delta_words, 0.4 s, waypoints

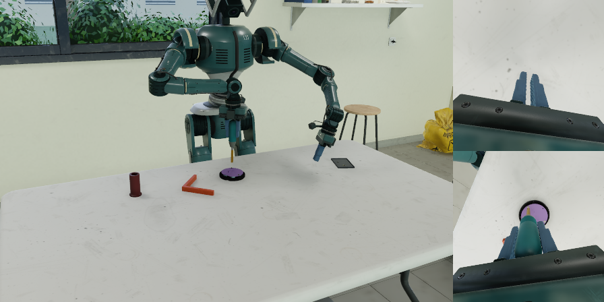R 33 553 1745, 0 100 0, 97 0 -25, 33. L 413 676 1792, -32 94 -8, -2 8 100, 9. Base. Camera 1491, 0 34 94, 100 -1 0

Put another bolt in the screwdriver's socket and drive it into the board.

R up 1 close 18 L right 132 down 10 away 32 tipaway 3 cw 6 tipright 17 open 1 B500500500
